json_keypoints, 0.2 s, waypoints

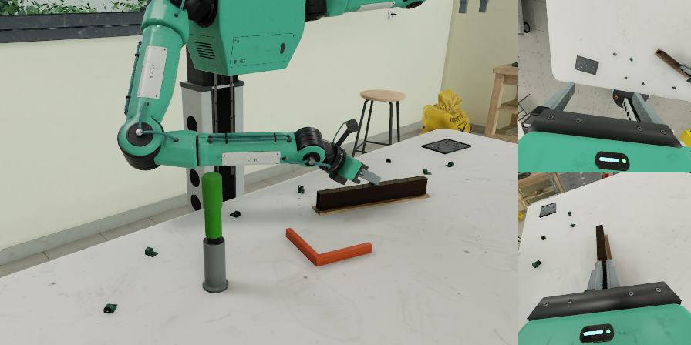R 545 10 72, 31 82 -49, 93 -36 0, 8. L 499 489 460, 0 0 -100, 0 -100 0, 110. Base. Camera 1161 -896 500, -70 61 -36, 65 76 0
{"right": {"points": [508.0, -87.6, 130.2, 532.2, 15.5, 71.9, 558.7, 5.3, 71.8]}, "left": {"points": [499.7, 489.4, 580.5, 499.1, 423.8, 460.8, 499.4, 553.8, 460.2]}, "base": [0.0, 0.0, 0.000]}

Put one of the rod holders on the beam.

{"right": {"points": [508.2, -88.1, 127.5, 535.7, 13.7, 69.5, 554.8, 6.5, 69.3]}, "left": {"points": [500.0, 488.9, 580.5, 499.4, 423.4, 460.8, 499.6, 553.4, 460.2]}, "base": [-0.3, 0.8, 0.000]}
